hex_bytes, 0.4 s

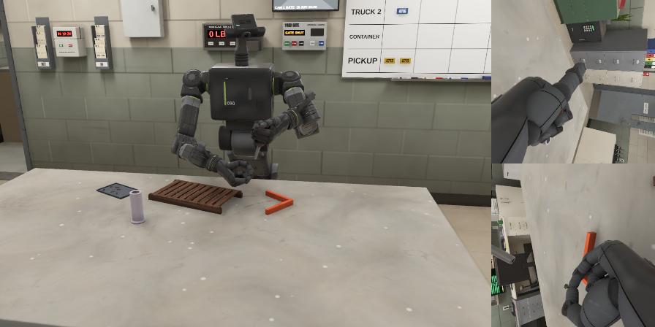R 26 495 1429, 99 -16 0, 11 67 -74, 0, tips 18 39 106, 19 51 108, 7 45 63, -10 42 56, -22 42 51. L 0 276 1246, -97 -25 -6, 11 -60 79, 0, tips 68 -94 80, 22 -43 74, 5 -37 69, -11 -36 67, -29 -45 74. Base. Camera 618, 0 31 95, 100 1 0

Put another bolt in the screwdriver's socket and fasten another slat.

7F680E80F72A8007BEFFF7FA8037F48008008008008008008008008008008008005778198608BC705850FFF800800800800800800800800800800800800800800800800800800
